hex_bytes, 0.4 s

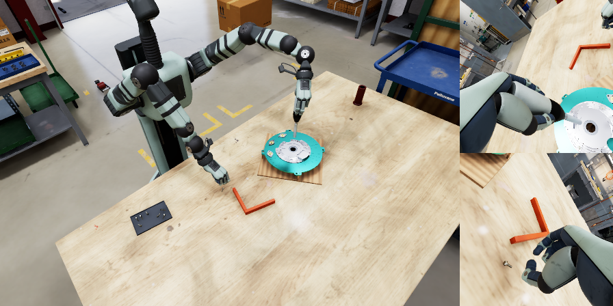R -101 917 720, 0 100 -1, 82 0 -58, 3, tips 15 28 91, 15 51 92, 5 36 62, -9 34 55. L 219 703 895, -6 100 -2, 2 2 100, 27, tips 13 -19 104, 20 -58 105, 5 -59 105, -8 -36 47. Base. Camera 983, -5 72 69, 100 7 0

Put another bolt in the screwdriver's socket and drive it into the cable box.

81081795C800800800F53800800800800800800800800800800800800800800800800800800DB0800800800800800800800800800800800800800800800
